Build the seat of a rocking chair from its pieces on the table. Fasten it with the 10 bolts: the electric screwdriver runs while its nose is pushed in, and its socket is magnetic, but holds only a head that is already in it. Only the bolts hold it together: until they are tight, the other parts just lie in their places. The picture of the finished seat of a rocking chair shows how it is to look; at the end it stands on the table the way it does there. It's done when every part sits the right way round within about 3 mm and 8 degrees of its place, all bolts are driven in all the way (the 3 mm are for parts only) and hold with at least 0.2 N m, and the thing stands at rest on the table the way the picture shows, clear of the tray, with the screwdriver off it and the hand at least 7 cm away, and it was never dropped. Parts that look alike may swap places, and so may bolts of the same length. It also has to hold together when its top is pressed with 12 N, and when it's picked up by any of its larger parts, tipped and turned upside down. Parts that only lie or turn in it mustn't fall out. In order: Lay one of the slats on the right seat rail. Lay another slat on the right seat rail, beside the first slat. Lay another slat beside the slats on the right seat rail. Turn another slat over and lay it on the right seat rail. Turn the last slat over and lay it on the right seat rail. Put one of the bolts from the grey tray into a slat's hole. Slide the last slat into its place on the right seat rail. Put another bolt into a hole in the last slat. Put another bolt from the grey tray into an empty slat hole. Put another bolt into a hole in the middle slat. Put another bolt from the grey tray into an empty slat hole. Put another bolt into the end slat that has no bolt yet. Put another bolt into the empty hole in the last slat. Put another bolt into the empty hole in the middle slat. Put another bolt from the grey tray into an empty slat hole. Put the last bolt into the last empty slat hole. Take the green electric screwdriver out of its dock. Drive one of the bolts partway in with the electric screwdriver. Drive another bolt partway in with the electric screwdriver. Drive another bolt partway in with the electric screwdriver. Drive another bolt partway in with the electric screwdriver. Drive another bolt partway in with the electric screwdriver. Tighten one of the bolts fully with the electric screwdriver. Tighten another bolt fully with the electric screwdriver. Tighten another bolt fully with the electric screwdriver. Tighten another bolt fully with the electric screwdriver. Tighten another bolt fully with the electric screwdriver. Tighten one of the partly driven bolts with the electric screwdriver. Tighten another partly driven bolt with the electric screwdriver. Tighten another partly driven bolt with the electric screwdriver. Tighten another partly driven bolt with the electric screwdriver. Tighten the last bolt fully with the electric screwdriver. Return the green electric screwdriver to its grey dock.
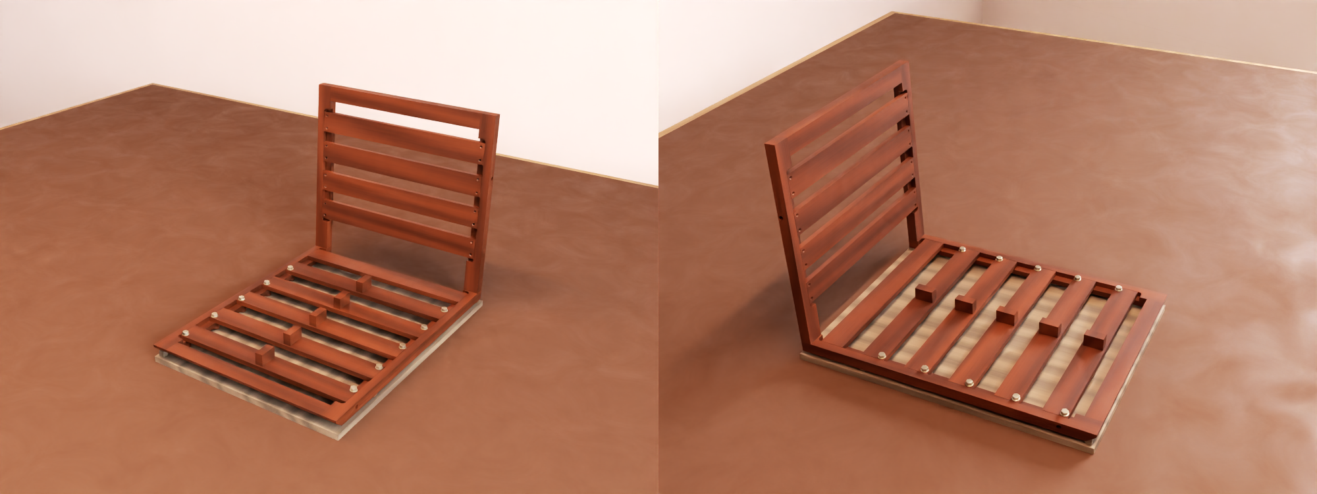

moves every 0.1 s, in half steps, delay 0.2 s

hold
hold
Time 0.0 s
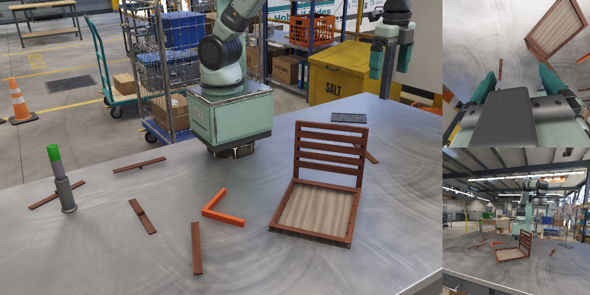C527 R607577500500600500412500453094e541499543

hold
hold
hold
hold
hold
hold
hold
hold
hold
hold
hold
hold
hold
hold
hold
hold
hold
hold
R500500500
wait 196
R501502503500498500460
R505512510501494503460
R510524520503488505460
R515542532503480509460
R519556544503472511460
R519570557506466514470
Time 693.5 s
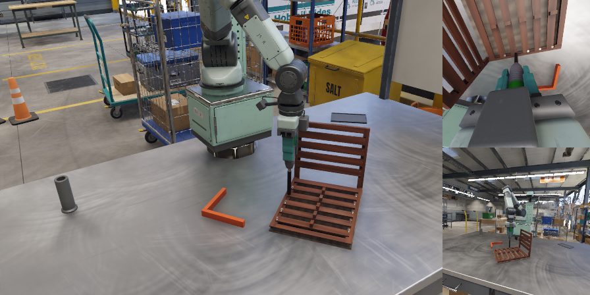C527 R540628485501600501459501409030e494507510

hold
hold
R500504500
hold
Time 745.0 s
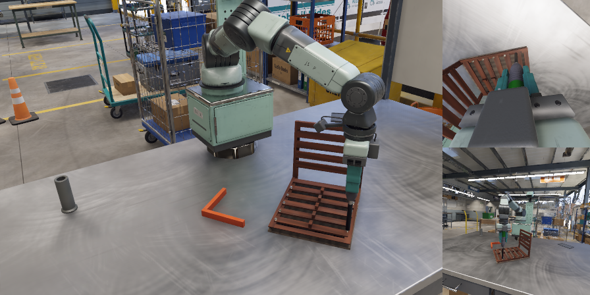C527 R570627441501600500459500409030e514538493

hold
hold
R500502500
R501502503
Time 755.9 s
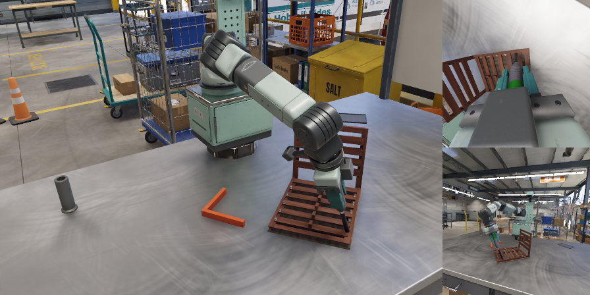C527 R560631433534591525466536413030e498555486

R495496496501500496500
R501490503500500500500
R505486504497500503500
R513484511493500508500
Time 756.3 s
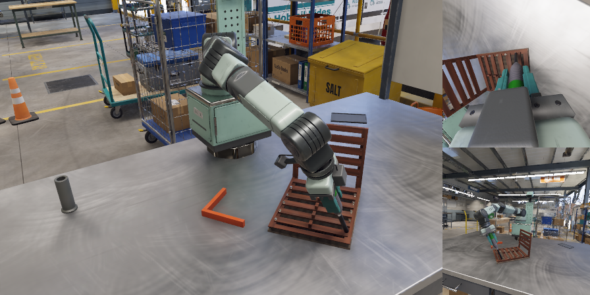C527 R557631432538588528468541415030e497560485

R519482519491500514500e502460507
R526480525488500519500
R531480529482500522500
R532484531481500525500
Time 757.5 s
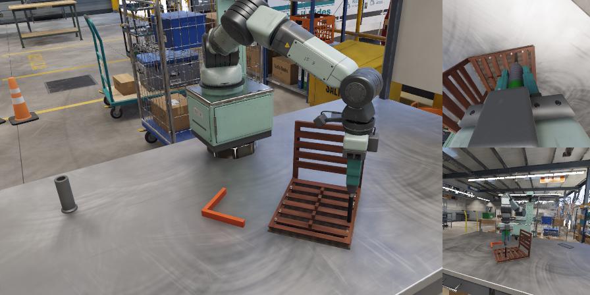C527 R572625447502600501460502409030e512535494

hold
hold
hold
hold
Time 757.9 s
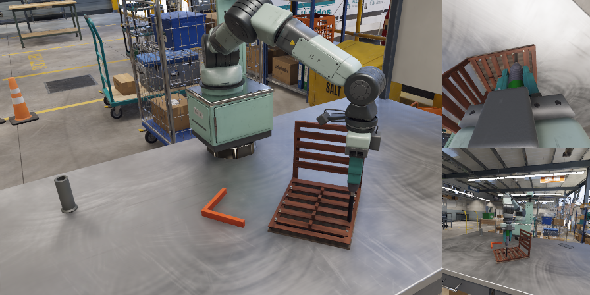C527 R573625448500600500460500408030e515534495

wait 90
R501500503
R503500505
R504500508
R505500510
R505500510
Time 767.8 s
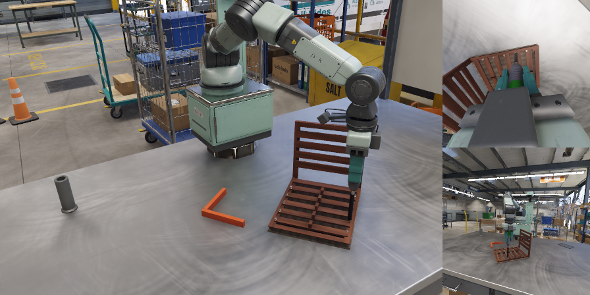C527 R574626450500600500460500408030e515533496

hold
R500502500
R500502500
R500502500
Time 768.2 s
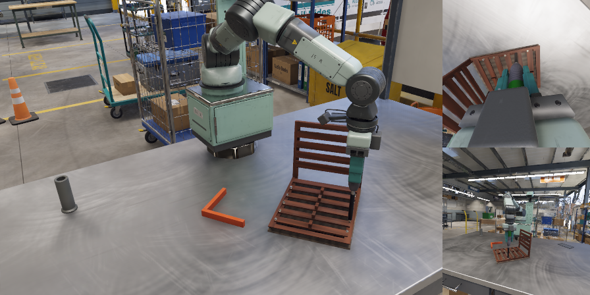C527 R575626451500600500460500408030e515533496

R500502500
hold
hold
hold
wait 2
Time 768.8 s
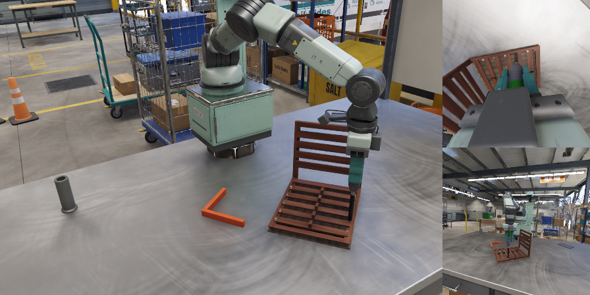C527 R575627451500600500460500408030e516533495

R498502499
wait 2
R500504500
R500506500
R498508499
R498508499
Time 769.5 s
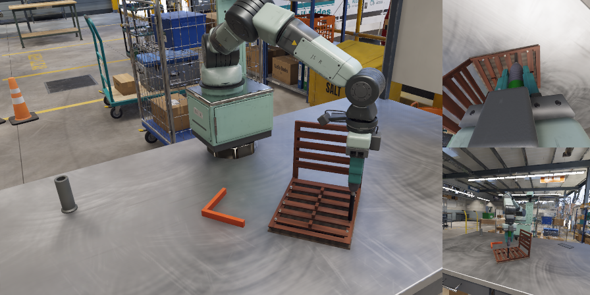C527 R575627451500600500460500408030e515533495

R500508500
hold
hold
hold
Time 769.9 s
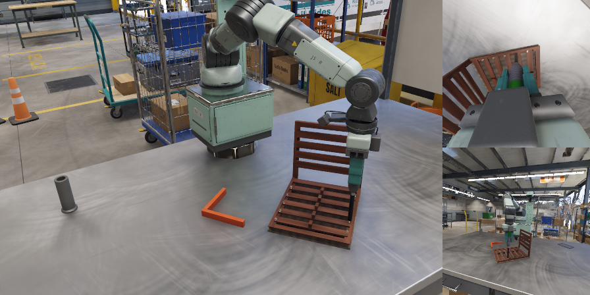C527 R574627451500600500460500409030e516533495

hold
R500502500
R500498500
hold
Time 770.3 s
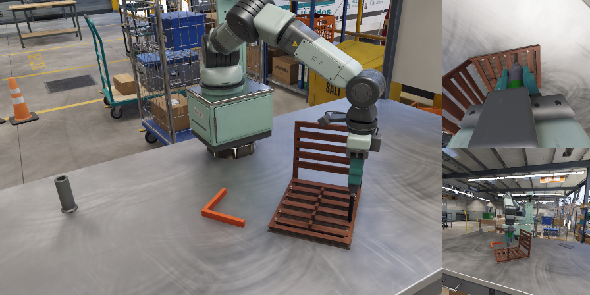C527 R575628451500600500460500408030e516534495

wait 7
R500504500
R500508500
R500510500
hold
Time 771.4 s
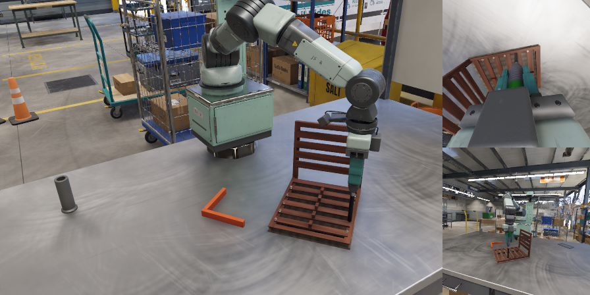C527 R575628451500600500460500408030e516533495

R500508500
hold
hold
hold
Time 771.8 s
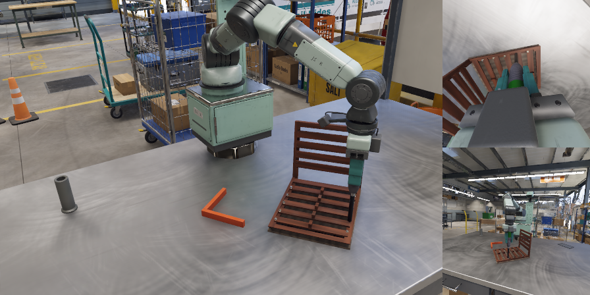C527 R575628451500600500460500408030e516534495

hold
hold
hold
hold
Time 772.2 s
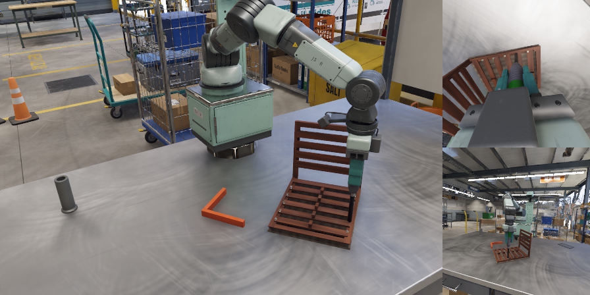C527 R575628451500600500460500408030e516534495

R500504500
R500500500
R500498500
hold
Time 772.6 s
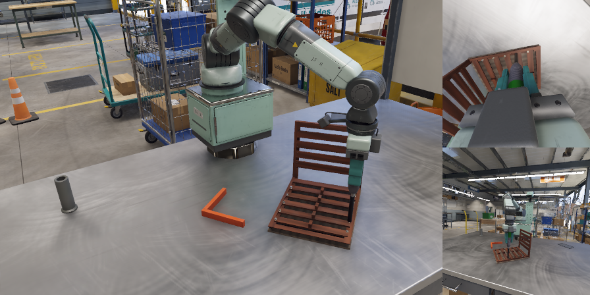C527 R575628451500600500460500408030e516534495

hold
hold
hold
hold
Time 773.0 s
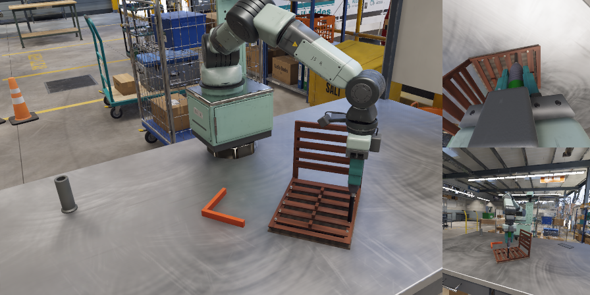C527 R575628451500600500460500408030e516534495

hold
hold
R500502500
R500508500
R500512500
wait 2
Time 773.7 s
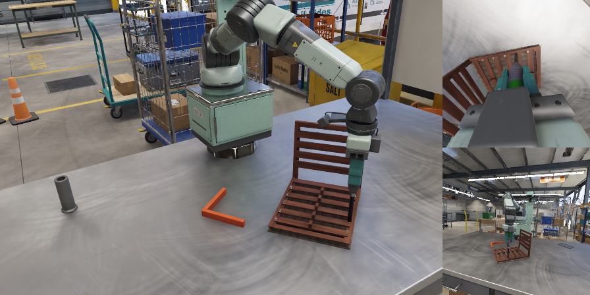C527 R575628451500600500460500408030e516534495

hold
hold
R500508500
hold
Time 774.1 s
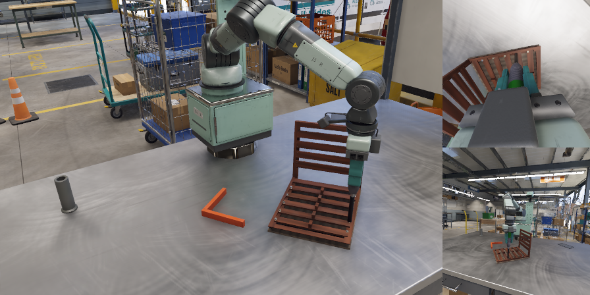C527 R575629451500600500460500408030e516534495

hold
hold
R500508500
hold
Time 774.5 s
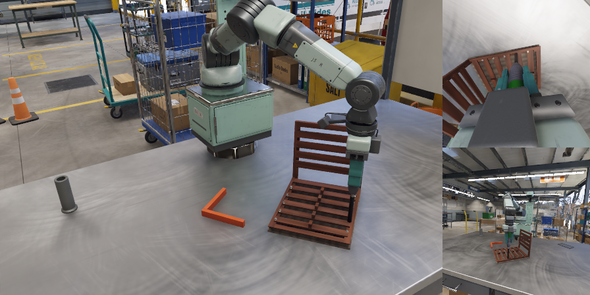C527 R575629451500600500460500408030e516534495

hold
hold
hold
hold
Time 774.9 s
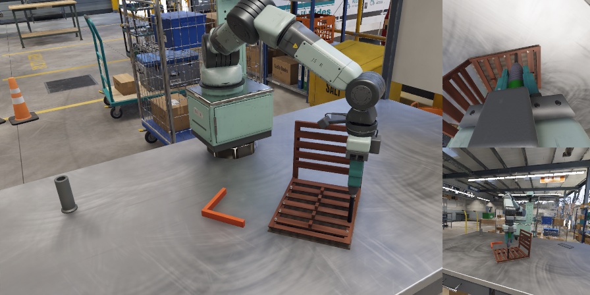C527 R575629451500600500460500408030e516534495

R500508500
hold
hold
R500508500
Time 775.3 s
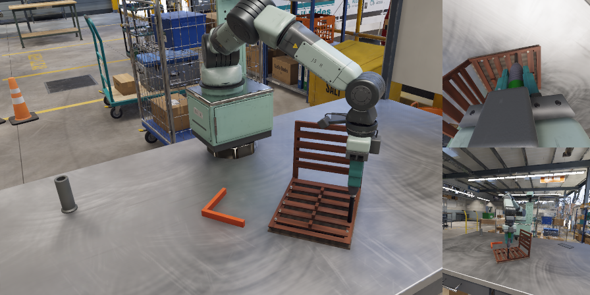C527 R575629451500600500460500408030e516534495

hold
hold
hold
hold
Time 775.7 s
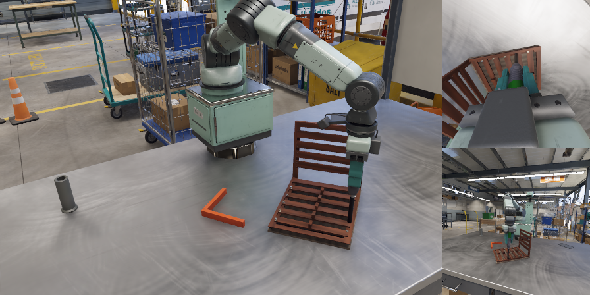C527 R575629451500600500460500408030e516534495

hold
R498506499
R498502499
R498498499
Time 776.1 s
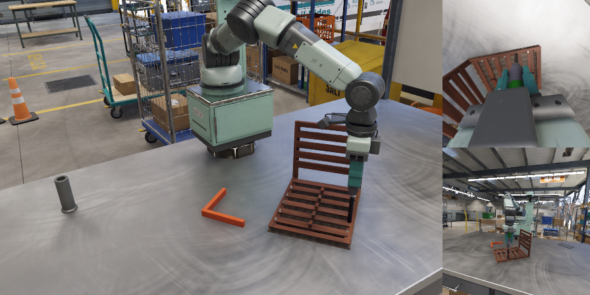C527 R575629451500600500460500408030e516534495

R500498500
hold
hold
hold
hold
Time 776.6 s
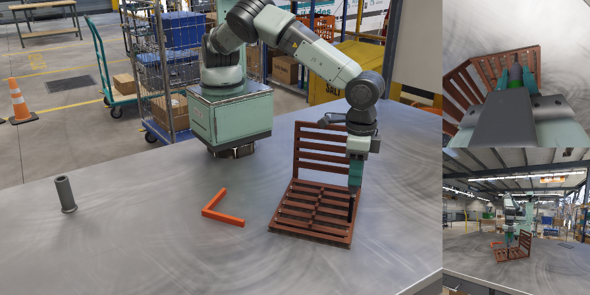C527 R575629451500600500460500408030e516534495

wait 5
R495502496501500496500
R490500492504500493500
R483502488509500486500e457518482
R474502483515500480500
R471504478518500476500
R469508477519500475500
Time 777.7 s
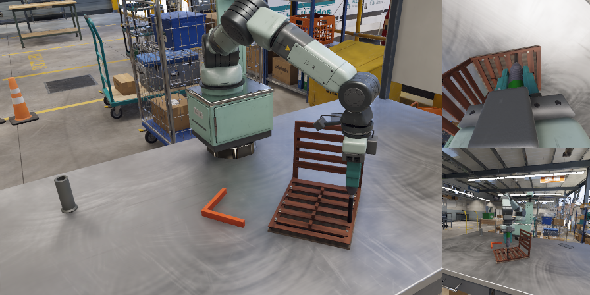C527 R573629449507600504460507409030e510536493

R469510477517500474500
R471510478516502476500
R476508482514502482500
R480506485511500485500
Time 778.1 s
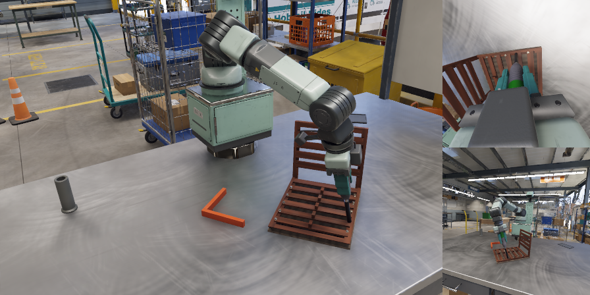C527 R566630445527594519464528411030e497546488

R487502489506500489500
R493496496504500495500
R500490500500500500500
R505486504497500503500
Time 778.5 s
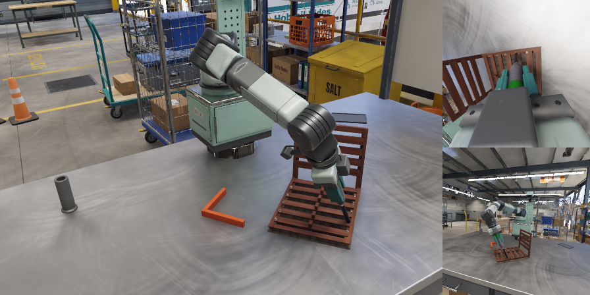C527 R562631442538588527468540414030e491554486

R511484510496500507500
R517482518492500512500
R524480524486500518500
R527480528484500524500
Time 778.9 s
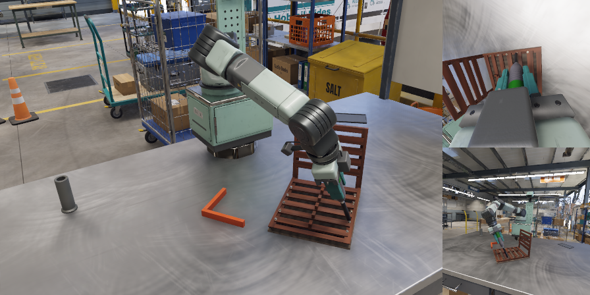C527 R563629442537589526467538414030e492551487

R532482531484500524500
R532486531482500524500
R530492531482500522500e552460521
R529496528485500520500
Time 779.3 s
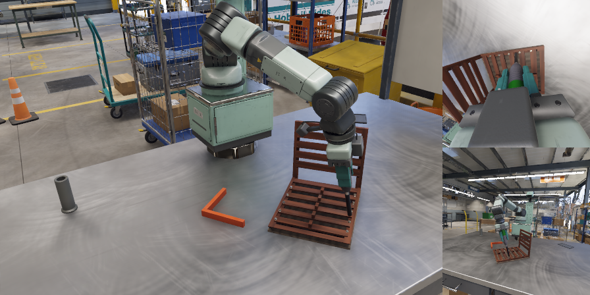C527 R569625449521597515462522410030e500538491

R524498524488500517500
R519498519491500514500
R514500515494500511500
R509502511496500507500
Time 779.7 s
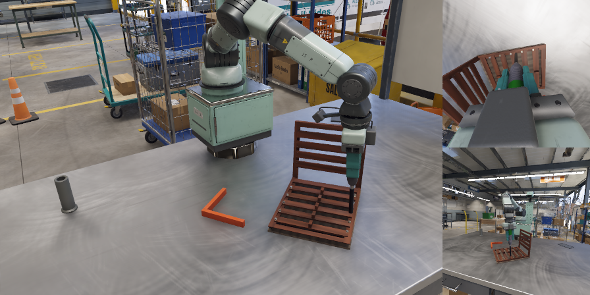C527 R575624455506600503460505409030e511530496

R506502508
hold
hold
hold
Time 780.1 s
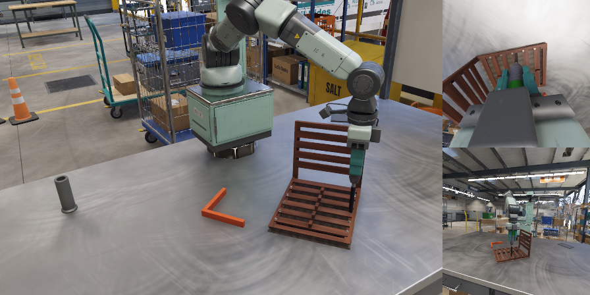C527 R577625457501600500460500409030e516529497

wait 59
R503498505
R504498508
R505500510
R505500510
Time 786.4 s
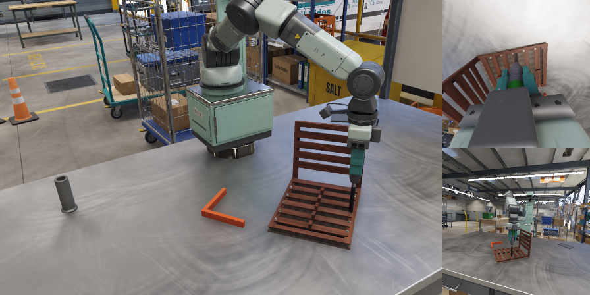C527 R577625458501600500460500409030e516529498

R506500508
R504502508
hold
R500502500
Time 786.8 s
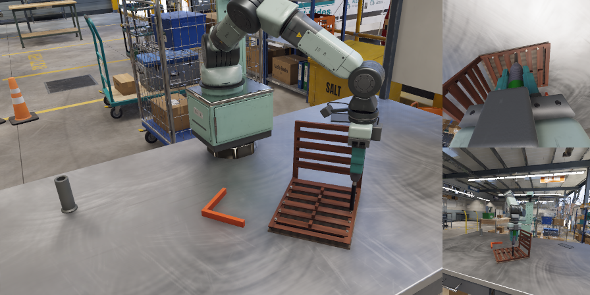C527 R578625460501600500460500409030e517528498

R500502500
R500504500
hold
R500502500
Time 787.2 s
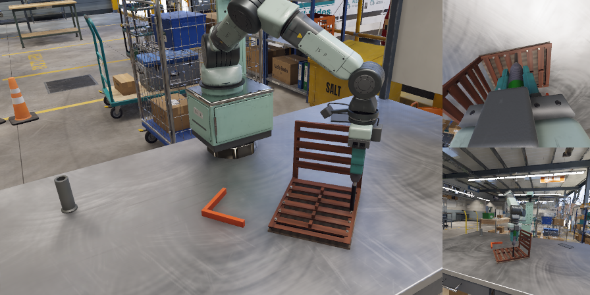C527 R579626460501600500460500409030e517528498

R500502500
hold
R500500500
hold
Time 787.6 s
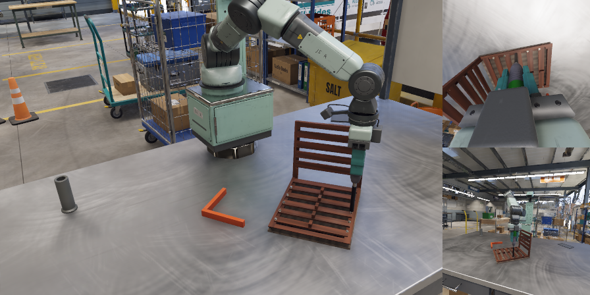C527 R579627460501600500460500408030e517529498

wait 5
R500502500
R500504500
R500506500
R500508500
R500508500
hold
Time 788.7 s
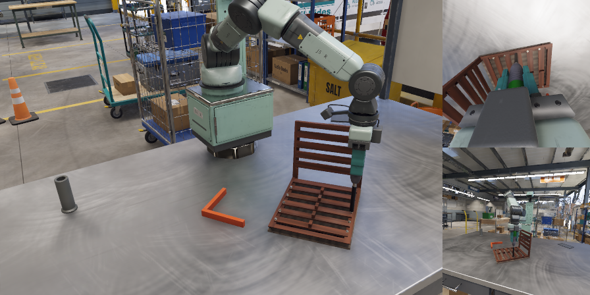C527 R579627460501600500460500409030e517529498

hold
hold
hold
R500502500
